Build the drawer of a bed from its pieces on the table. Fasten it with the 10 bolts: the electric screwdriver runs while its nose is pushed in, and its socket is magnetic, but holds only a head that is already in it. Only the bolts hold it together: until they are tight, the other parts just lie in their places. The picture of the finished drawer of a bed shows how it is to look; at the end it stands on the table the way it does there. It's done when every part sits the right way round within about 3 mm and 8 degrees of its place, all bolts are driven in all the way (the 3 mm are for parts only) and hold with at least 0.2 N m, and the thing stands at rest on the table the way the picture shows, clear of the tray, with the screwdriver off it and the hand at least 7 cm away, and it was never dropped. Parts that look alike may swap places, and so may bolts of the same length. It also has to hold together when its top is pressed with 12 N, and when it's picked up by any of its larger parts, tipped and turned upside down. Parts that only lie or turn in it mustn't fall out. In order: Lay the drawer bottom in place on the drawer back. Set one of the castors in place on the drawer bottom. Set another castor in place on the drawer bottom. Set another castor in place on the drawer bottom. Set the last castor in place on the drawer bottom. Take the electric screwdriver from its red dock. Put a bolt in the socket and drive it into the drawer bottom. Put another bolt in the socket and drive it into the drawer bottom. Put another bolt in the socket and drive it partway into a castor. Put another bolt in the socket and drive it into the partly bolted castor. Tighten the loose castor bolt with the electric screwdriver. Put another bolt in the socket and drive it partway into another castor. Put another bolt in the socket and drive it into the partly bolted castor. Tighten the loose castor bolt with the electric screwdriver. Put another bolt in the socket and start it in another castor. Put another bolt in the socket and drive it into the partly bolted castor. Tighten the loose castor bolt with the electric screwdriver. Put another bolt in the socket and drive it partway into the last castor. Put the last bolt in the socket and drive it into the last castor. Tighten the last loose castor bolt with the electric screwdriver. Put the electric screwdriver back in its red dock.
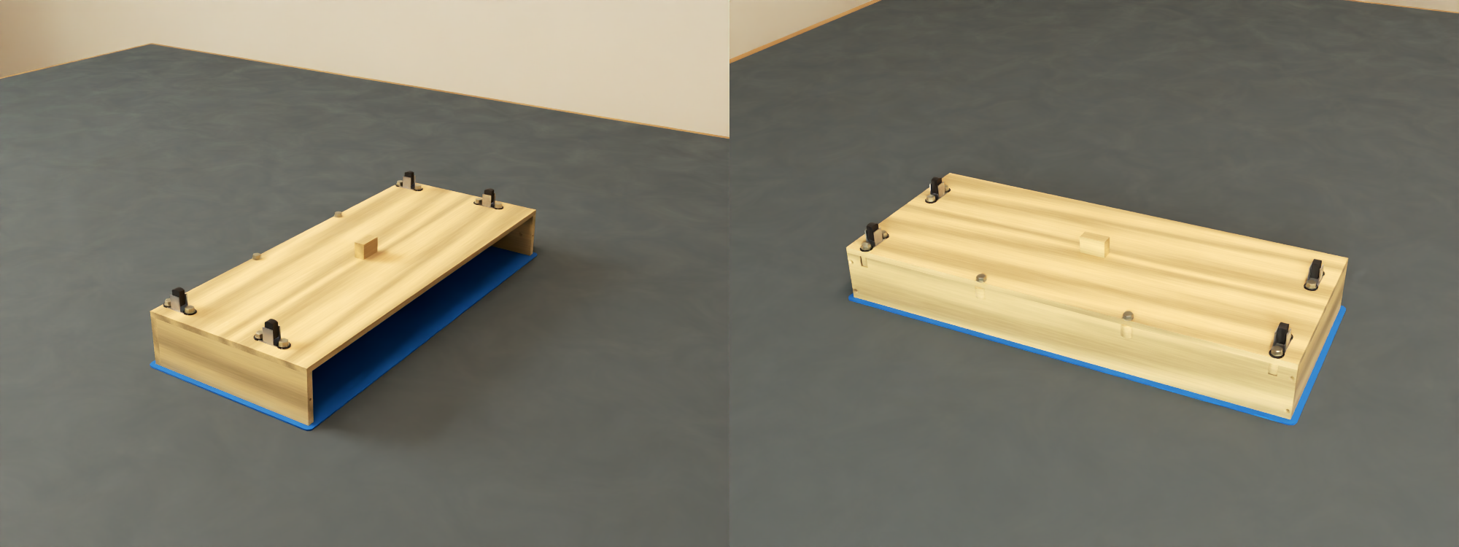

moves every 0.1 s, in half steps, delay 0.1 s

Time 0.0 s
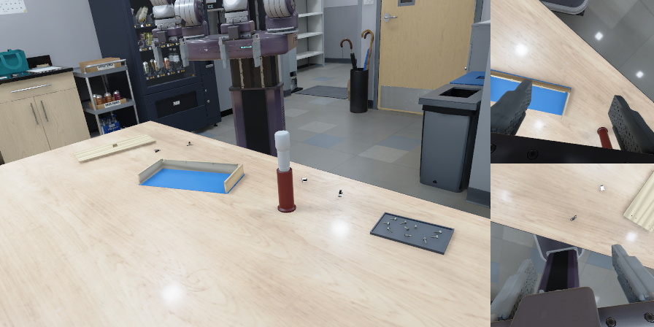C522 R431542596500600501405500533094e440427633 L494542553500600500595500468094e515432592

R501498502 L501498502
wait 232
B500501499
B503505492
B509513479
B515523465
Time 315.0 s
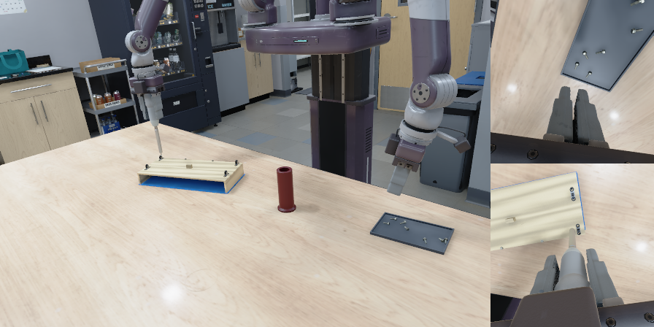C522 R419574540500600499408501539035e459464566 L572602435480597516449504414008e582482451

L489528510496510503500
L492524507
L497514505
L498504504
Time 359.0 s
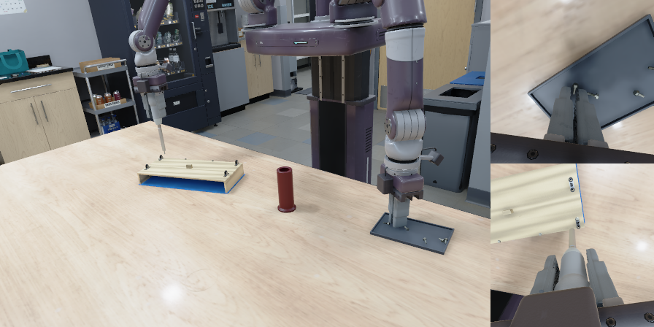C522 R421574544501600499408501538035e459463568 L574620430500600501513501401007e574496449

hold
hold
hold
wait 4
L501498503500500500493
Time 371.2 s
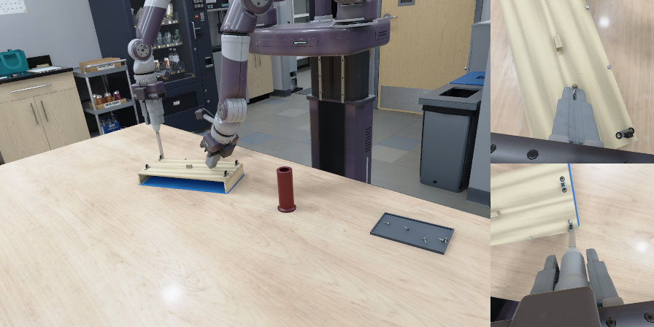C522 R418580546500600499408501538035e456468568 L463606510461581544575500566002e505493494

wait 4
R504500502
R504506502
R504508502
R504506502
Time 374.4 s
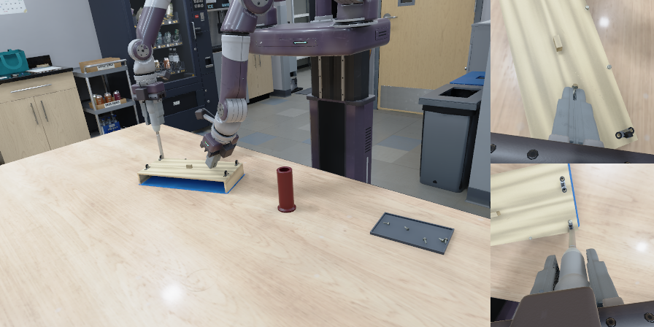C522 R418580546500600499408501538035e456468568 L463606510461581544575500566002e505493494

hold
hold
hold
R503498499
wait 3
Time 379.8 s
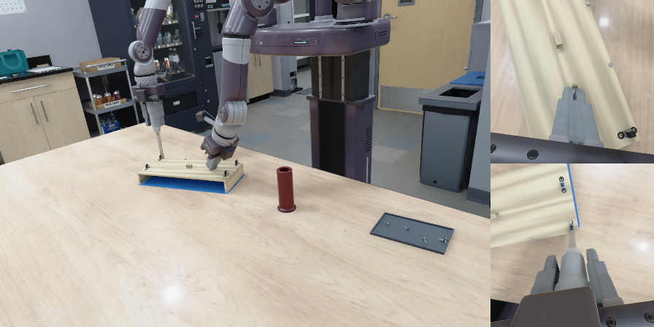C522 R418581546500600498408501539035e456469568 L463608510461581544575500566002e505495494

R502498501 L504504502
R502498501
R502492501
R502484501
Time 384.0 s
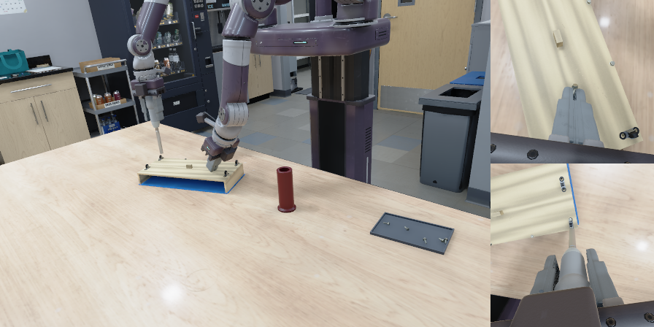C522 R418577547500600498408501540035e457465569 L463608510461581544575500566002e505496493

R505496485
R506496478
R505496476
R503494479
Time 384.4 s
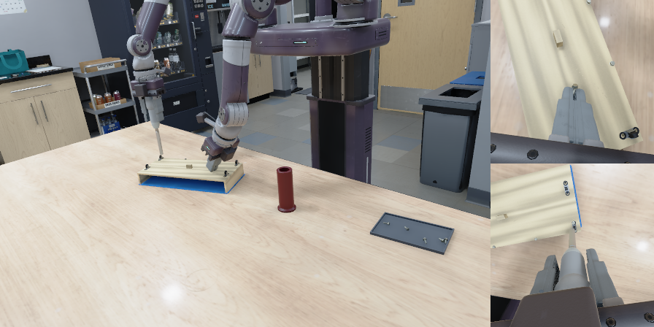C522 R419577543500600499408501540035e458466567 L463608510461581544575500566002e505496493

R502494486
R503496493
hold
hold
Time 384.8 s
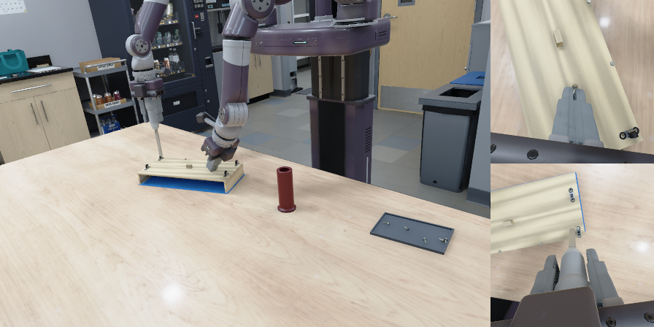C522 R419576540500600499408501540035e458466565 L463608510461581544575500566002e505496493

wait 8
R502496501
R498496504
R495496506
R492500507
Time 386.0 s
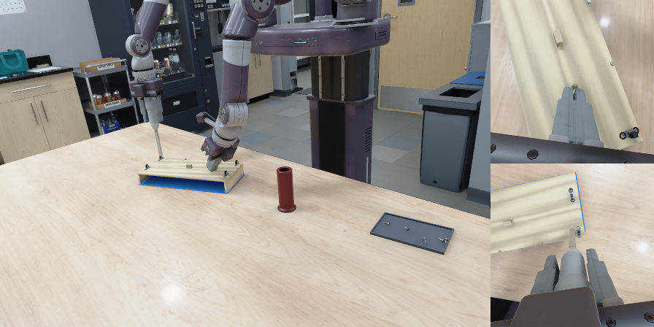C522 R419576540500600498408501540035e458466565 L463608510460581544575500566002e505496493

R492502507
R495504506
R496504503501500503500
R499504502
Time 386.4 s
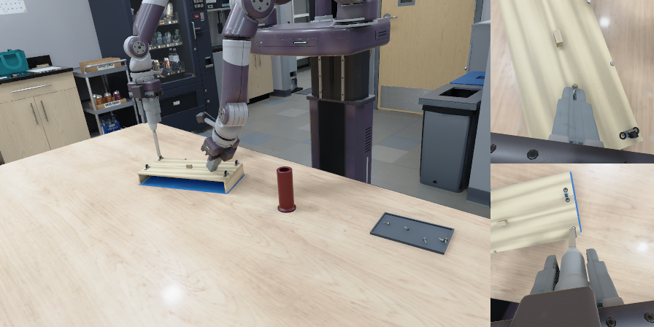C522 R417577542500600498408501540035e456467566 L463608510461581544575500566002e505496493

R502504501
R502502501
R502500501
hold
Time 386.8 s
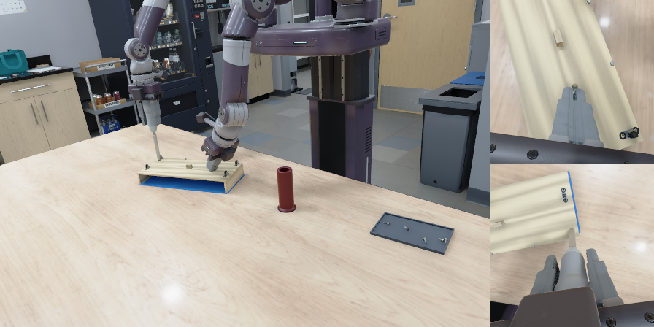C522 R416579542499600499408500540035e456469566 L463608510461581544575500566002e505496493

R504496502
hold
hold
hold
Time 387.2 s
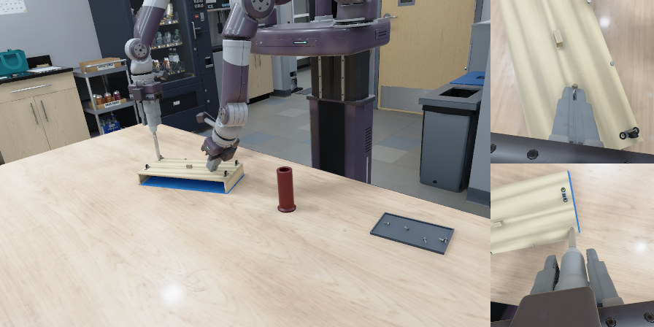C522 R416579542499600499408500540035e456468566 L463608510461581544575500566002e505496493

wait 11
R503498499
hold
hold
hold
R502496501
hold
hold
R502498501
R503500499500494500500
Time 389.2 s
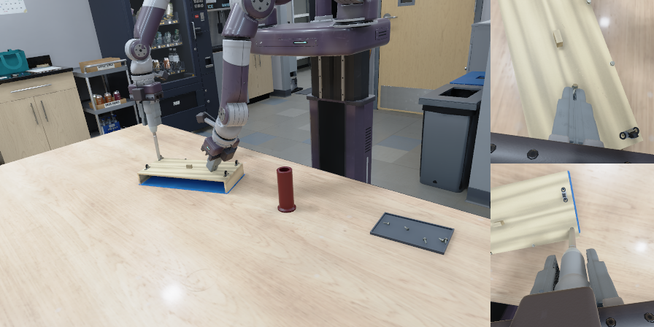C522 R417579542499600499408500540035e456469566 L463608510461581544575500566002e505496493

R503500499500468500500
R504500500500440500500
R504500502499428502500
R504500502499426502500
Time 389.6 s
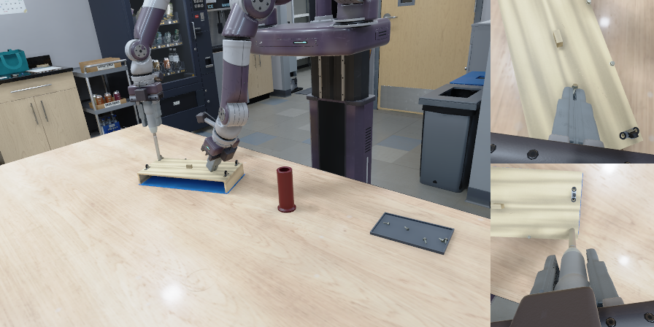C522 R417580542499600498400500510035e456469566 L463608510460581544575500566002e505496493

R504500500502424501500
R504500500502424501500
R504496500502424501500
R504498502499432502500
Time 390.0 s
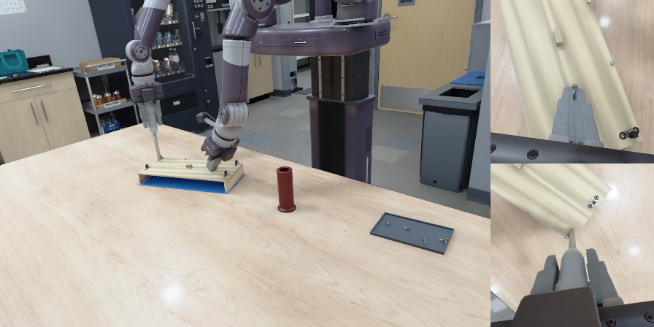C522 R417580542500600498412499453035e456469566 L463608510461581544575500566002e505496493

R504498502500458500500
hold
R503500499500498500500
hold
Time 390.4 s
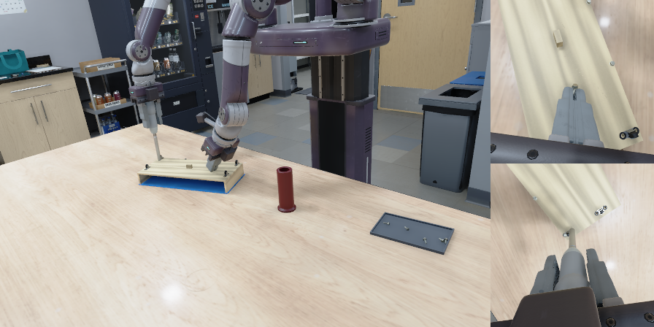C522 R417580542499600498426498432035e456469566 L463608510461581544575500566002e505496493

hold
hold
hold
hold
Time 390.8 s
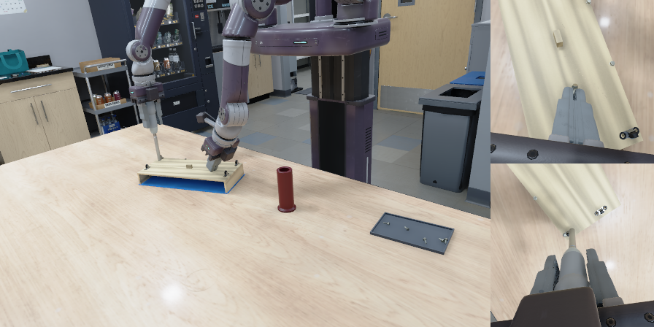C522 R417580542499600498427498432035e456469566 L463608510460581544575500566002e505496493

hold
hold
hold
hold
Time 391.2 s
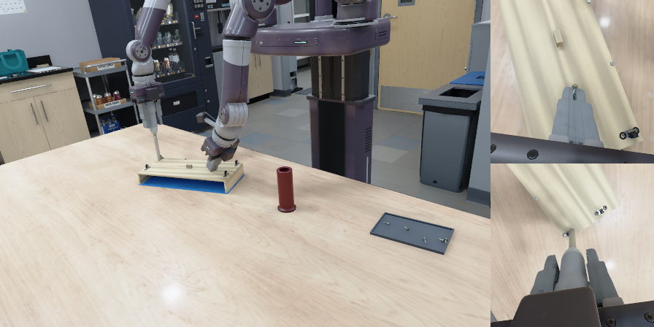C522 R417580542499600498427498432035e456469566 L463608510460581544575500566002e505496493

hold
R503502499
R503504499500506500500
R503504499499532497500
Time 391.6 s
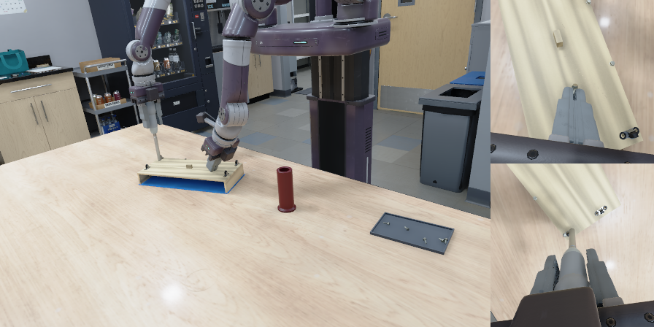C522 R417580542499600498426498433035e456469566 L463608510460581544575500566002e505496493

R502504501499560497500
R502506501499574497500
R502506501499576497500
R502504501501578498500
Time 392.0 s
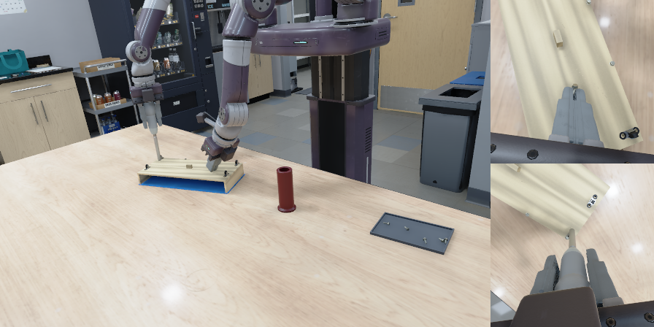C522 R417581542500600498404499471035e456470566 L463608510460581544575500566002e505496493

R502506501501578498500
R502506501498576499500
R501506503498572499500
R502506501501546498500
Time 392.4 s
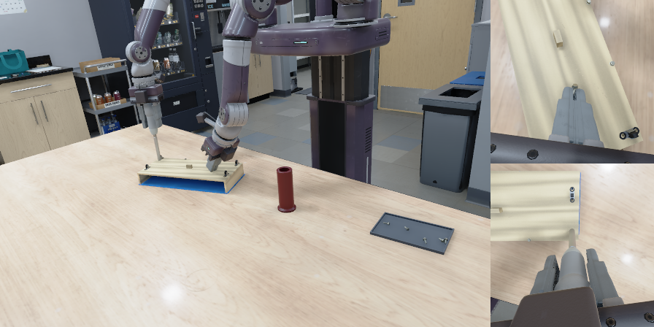C522 R417581542499600498404500528035e455470565 L463608510460581544575500566002e505496493

hold
R504506502500504500500
hold
R504506502
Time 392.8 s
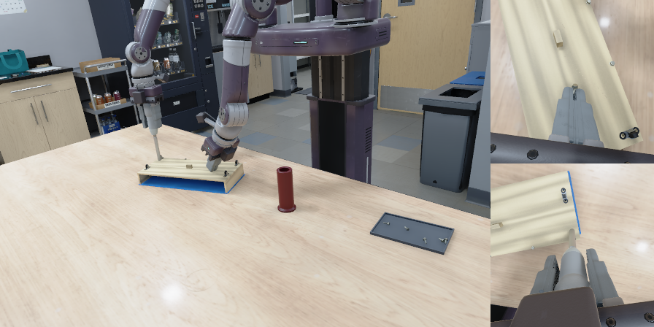C522 R417581542499600499409500540035e455470565 L463608510460581544575500566002e505496493

hold
R502508501
hold
hold
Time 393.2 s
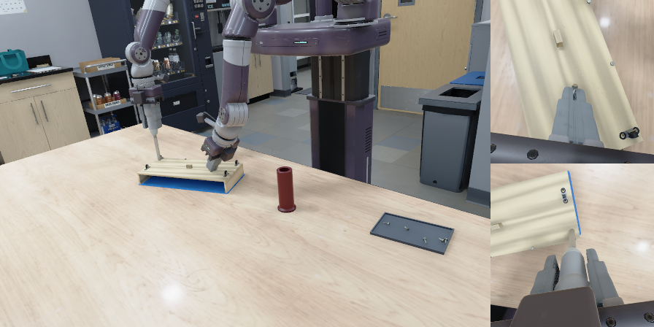C522 R416582542500600499409500540035e455470565 L463608510460581544575500566002e505496493

hold
R504506502500502500500
hold
R503508504
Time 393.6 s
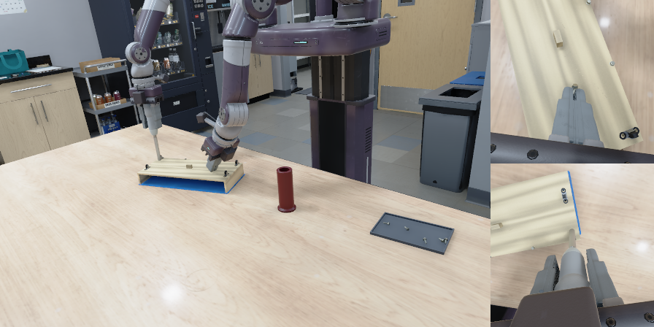C522 R417582542499600499409500541035e455470565 L463608510460580544575500566002e505496493

hold
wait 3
R504508502500502500500
hold
hold
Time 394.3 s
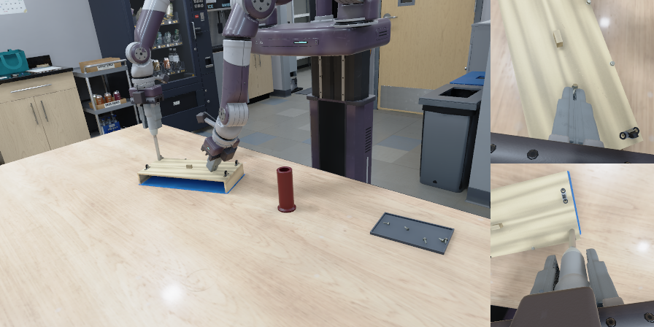C522 R417582542499600498409500541035e455470565 L463608510460580544575501566002e505496493

hold
hold
hold
hold
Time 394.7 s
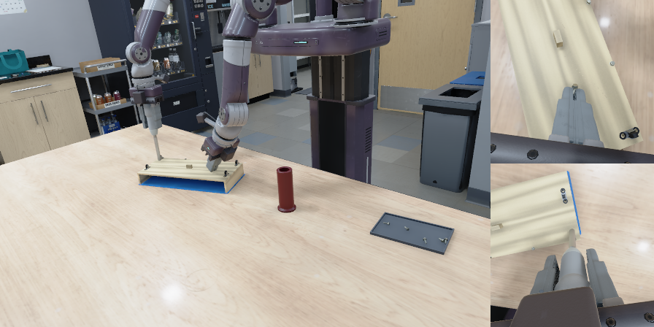C522 R417582542499600498409500541035e455470565 L463608510460581544575501566002e505496493

R504506502500502500500
hold
R502508501
hold
hold
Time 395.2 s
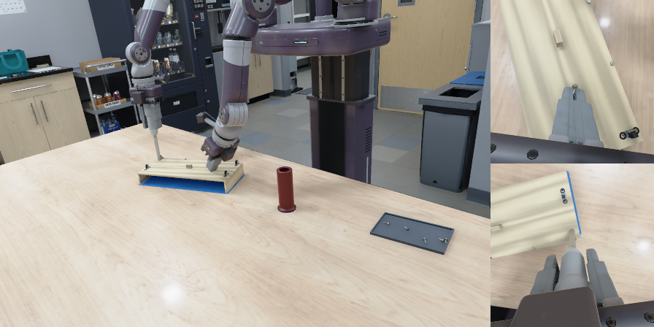C522 R417582542499600499409500542035e455470565 L463608510460581544575501566002e505496493

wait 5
Re479492488
hold
hold
hold
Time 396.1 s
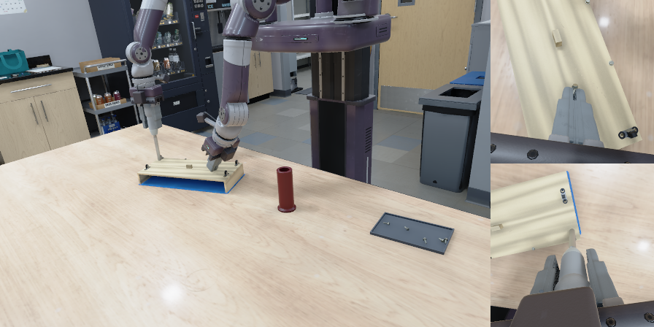C522 R417582542499600499409500542035e453468564 L464608510461581544575500566002e506496494

hold
hold
hold
R501504503 L502504501
R502502501 L502506501
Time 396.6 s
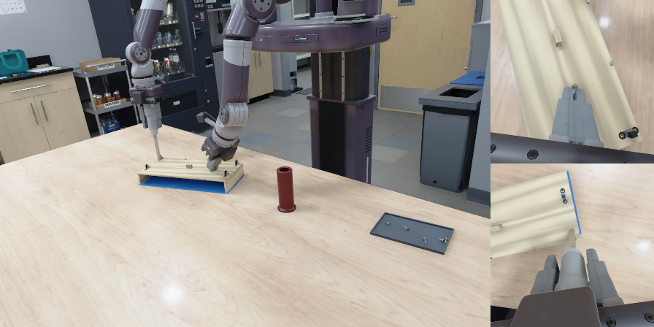C522 R417582542499600499409500542035e453468564 L464608510461581544575500566002e506496494

R502498501
R502496501
R500490500
R501484498
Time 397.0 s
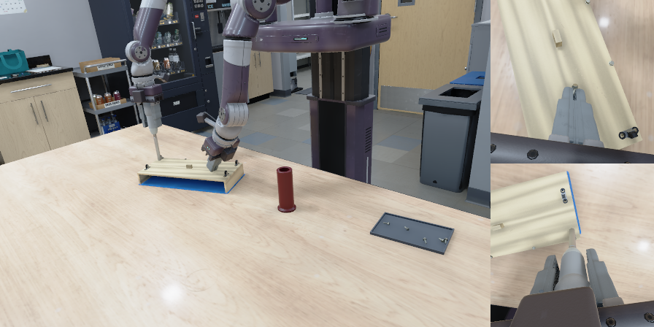C522 R417581542499600498409500542035e453468564 L464608510461580544575500566002e506496493

R501474498
R503474499
R502484501
hold
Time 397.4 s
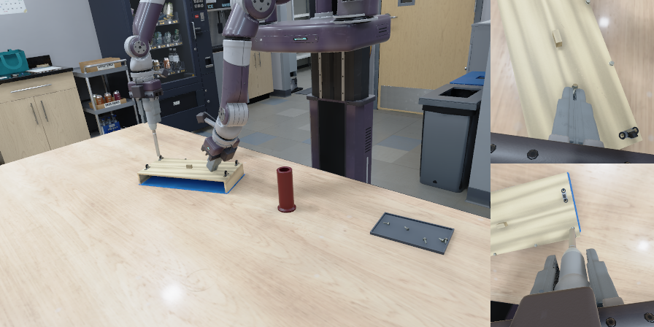C522 R417577542499600498409500542035e454464564 L464608510461581544575500566002e506496493

hold
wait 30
R501496498
R507492494499502497500 L503504499
R515488492495506496500
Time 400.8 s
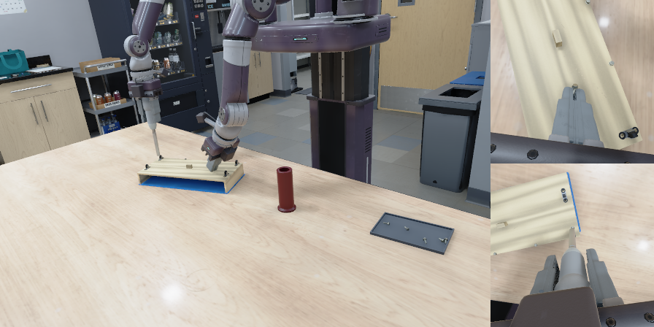C522 R416577542499600498409500542035e454464565 L464608510461581544575500566002e506496493

R534482483488510492500 L503502499
R553474472484512488500 L504500497
R566470467480516482500 L507488494
R574468464477518478500 L511474492
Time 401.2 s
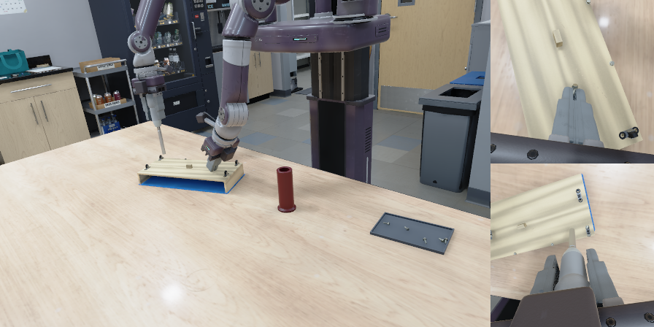C522 R423573538505599491413509548035e456460565 L463608510461581544575500566002e506496493

R579464464478518476500 L517462483
R579462464479518475500 L527458475502500501500
R574464460479516475500 L543458465504500502500
R571468458481514474500 L557462454504500502500
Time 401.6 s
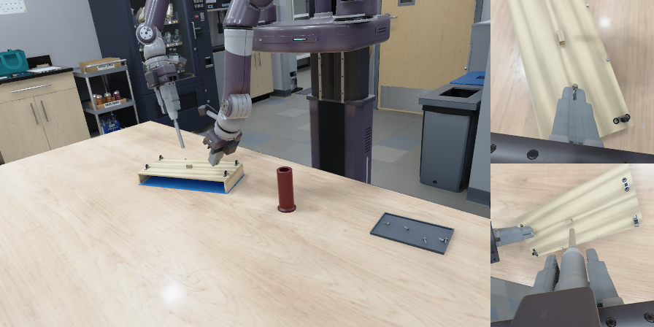C522 R439566530518595473423531556035e461454567 L467602506460580544575500567002e507488490

R570472455482514472500 L565468447505500503500
R572474454483512470500 L568476444505500503500
R567482456484510473500 L557480454505500504500
R558490461487508476500 L540484470
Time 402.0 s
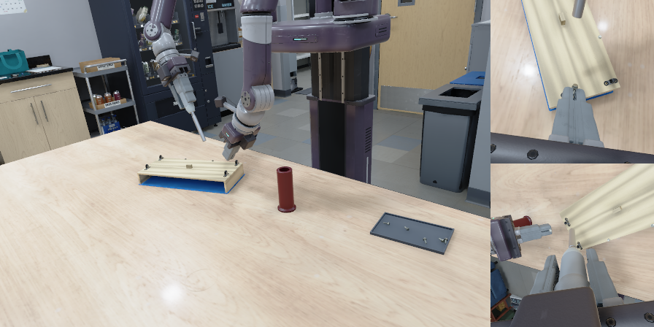C522 R454561520533585459438552558035e465453566 L480594495458578546574500567002e517482478

R546502468491506482500 L518486491502500501500
R533512476 L499490506
R523516484498500495500 L491496514
R513512491 L491498514
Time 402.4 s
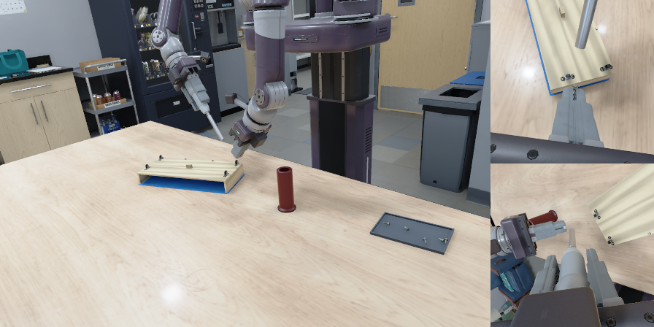C522 R464561512541578452448563557035e467456562 L484592491457577548574500567002e521480474

R506506496 L494498508
L498498504502500501500
hold
hold
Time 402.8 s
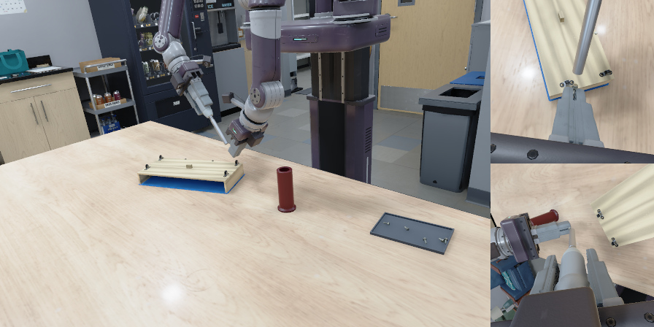C522 R465563511543577452448564557035e467458561 L483592493457576548574500567002e519480475

hold
hold
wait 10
R504498500
R506500496
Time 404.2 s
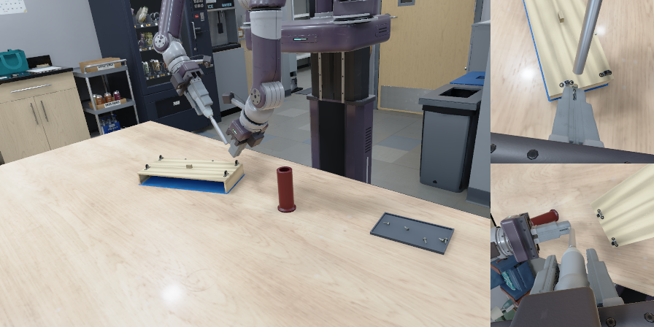C522 R466563511543577452448564557035e467458561 L483592493457576548574500567002e519480475

R509500495
R509500495
R506502496
R504504497
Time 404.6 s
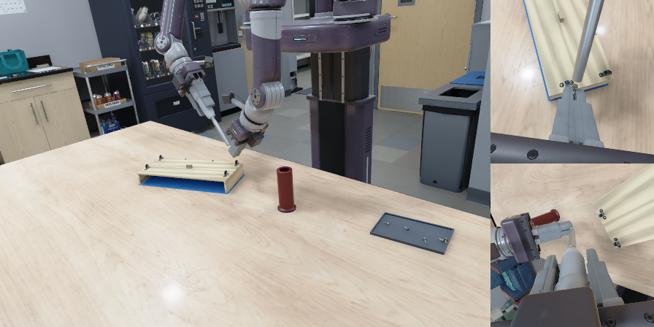C522 R467564510543577452448564557035e467459560 L483592493457576548574500567002e519480475

R503502499
R504500500
R504500500
R503500499
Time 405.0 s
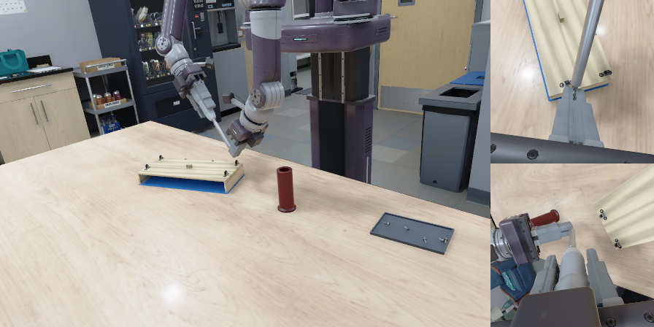C522 R468565509543577452448564557035e467460559 L483592493457576548574500567002e519480475

R503500499
R501496503
R501496503
hold
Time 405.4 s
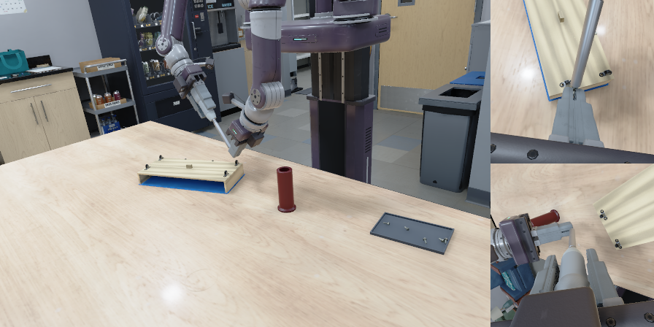C522 R468565509543577452448564557035e467460559 L483592493457576548574500567002e519480475

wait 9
R499498502
R499500502
R502500501504512495500
R502502501518536480500
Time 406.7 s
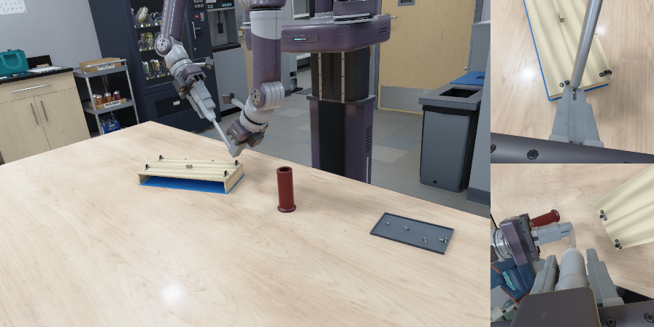C522 R467565509543577452449564557035e467460559 L483592493457576548574500567002e519480475

R500502500531556468500
R500500500535564463500
R499500502530554470500
R499500502516528485500 L504496502
